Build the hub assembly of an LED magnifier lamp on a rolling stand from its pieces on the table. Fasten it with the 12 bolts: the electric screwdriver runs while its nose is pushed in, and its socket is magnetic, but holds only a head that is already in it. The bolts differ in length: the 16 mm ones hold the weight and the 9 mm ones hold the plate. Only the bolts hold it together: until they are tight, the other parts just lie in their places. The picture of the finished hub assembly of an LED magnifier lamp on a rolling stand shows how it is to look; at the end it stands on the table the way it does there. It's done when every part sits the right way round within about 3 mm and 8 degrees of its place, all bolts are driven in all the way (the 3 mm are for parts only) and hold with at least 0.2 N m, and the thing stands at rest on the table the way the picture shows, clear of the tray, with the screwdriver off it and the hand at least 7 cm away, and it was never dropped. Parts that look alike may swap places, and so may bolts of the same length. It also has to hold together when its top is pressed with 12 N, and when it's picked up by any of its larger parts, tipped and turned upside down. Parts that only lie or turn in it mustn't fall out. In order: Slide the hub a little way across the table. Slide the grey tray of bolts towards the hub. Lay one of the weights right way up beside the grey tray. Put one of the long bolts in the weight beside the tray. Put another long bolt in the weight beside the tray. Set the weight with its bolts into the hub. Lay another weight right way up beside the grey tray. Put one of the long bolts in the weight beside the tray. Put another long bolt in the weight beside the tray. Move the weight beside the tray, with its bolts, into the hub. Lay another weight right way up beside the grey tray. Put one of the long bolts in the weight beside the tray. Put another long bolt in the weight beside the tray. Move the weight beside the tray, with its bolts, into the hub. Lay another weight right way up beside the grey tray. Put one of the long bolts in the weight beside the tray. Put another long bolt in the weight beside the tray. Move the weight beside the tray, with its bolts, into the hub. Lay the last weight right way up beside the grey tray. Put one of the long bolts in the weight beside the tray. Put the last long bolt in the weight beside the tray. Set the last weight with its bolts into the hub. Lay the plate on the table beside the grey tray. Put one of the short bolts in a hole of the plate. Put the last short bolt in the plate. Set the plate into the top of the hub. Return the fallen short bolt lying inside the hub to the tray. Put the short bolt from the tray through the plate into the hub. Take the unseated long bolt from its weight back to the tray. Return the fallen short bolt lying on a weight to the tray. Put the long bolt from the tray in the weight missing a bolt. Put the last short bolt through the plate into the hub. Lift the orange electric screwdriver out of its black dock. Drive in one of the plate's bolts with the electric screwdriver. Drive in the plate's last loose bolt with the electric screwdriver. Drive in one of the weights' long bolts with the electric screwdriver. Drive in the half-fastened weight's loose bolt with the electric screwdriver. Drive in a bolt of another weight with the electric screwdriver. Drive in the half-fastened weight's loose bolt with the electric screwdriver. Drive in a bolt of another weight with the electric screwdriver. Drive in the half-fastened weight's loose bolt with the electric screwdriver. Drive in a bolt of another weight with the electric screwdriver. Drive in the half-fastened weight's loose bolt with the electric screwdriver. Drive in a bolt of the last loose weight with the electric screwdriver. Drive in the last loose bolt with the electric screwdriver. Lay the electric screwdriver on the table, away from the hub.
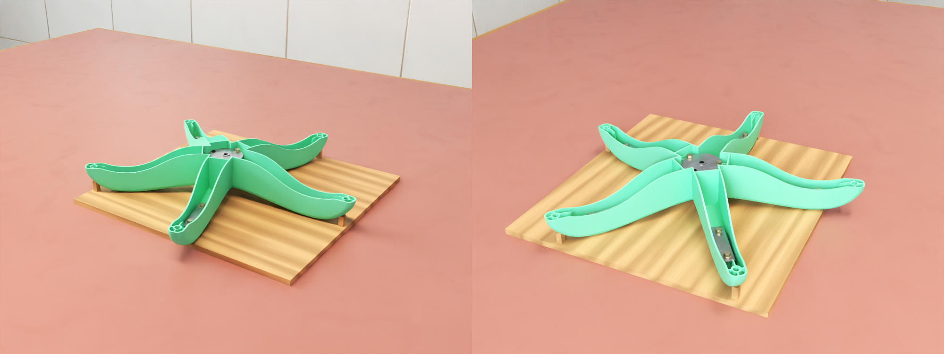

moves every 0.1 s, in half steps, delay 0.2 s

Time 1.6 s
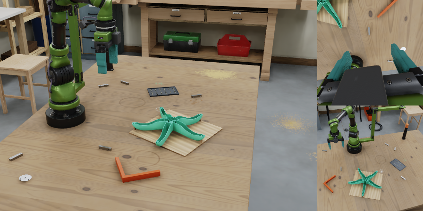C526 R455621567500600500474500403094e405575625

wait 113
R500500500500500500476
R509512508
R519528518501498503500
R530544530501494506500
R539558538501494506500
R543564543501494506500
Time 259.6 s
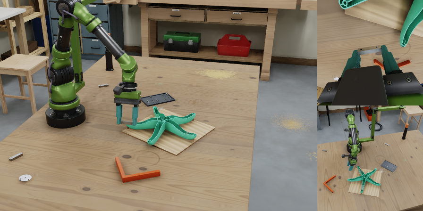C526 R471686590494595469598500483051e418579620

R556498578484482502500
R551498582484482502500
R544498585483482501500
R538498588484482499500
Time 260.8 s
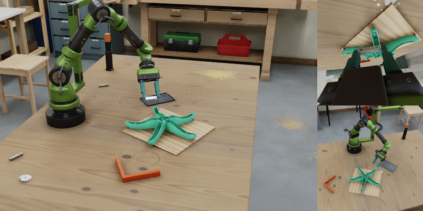C526 R490685648515575436598500522051e441589644

R489498596484484494500
R486498596484484494500
R484500595486484496500
R483504594486484496500
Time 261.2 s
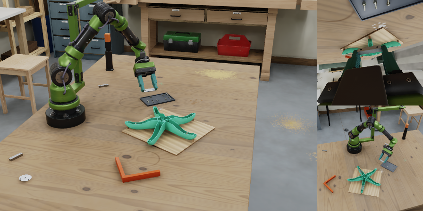C526 R488684670525567430594500534051e443595659

R482514592487484494500
R482524589487486494500
R482536582489488495500
R484548571491488496500
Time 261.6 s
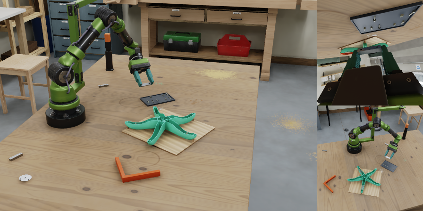C526 R484686687535559427590500543051e442601672

R488554550493492496500
R493554524497496498500
R499544509
R501530503
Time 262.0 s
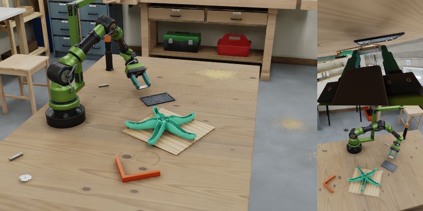C526 R481698701542553426587501549051e441616688

R500516500
R500506500500500500514
R500500500500500500511
hold
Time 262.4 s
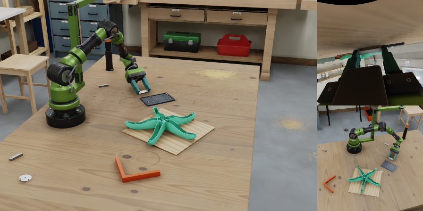C526 R481703701542553426587501550051e442619689

hold
hold
hold
hold
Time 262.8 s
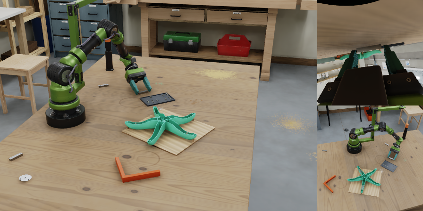C526 R481702701542553426587501550062e442619689

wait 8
R500500500500500500508
R500490500502500501500
R500474500505500503500
R501468498513500506500
R501472498518500509500
R501478498518500509500
R500484500513500509500
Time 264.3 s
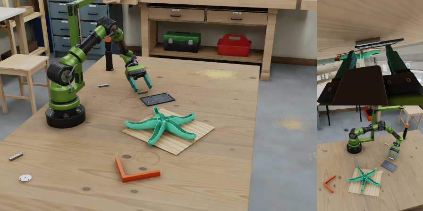C526 R481697701540559430587500550070e442611684

R498492499508500506500
hold
R500500500
hold
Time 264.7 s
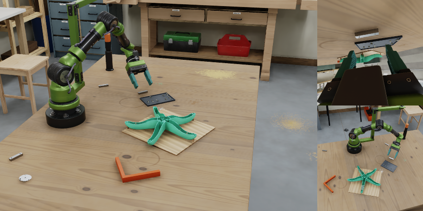C526 R481695701537567436587500550070e443608679

Re476492515
hold
hold
hold
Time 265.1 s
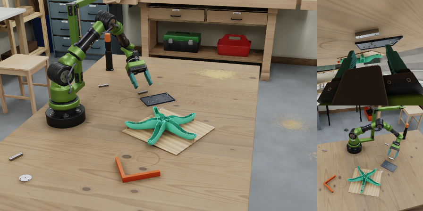C526 R481695701537567436587500550070e441607681

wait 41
R502500494500500500462
R510498478502502501500
R518498459502506501500
R527498441503508502500
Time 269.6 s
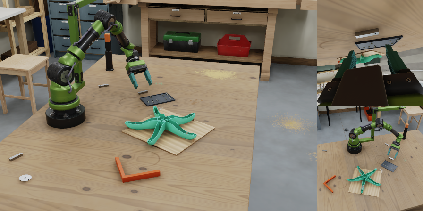C526 R481695700537567436587500550070e440606680

R532496430503510502500
R533496426503510502500
R529496431503508502500
R524496446503506499500
